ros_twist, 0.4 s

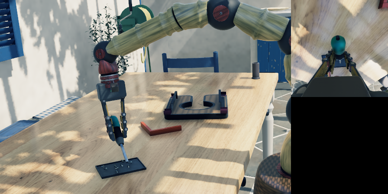R 645 62 89, -11 11 -99, -79 -61 2, 30. Base. Camera 21 1320 591, 36 -89 -26, -93 -36 -8

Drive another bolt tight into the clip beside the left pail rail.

twist: {linear: {x: -0.002, y: 0.011, z: -0.017}, angular: {x: -0.19, y: 0.24, z: -0.20}}
gripper: {position: 0.000}
cmd_vel: {linear: {x: 0.000, y: 0.000}, angular: {z: 0.000}}
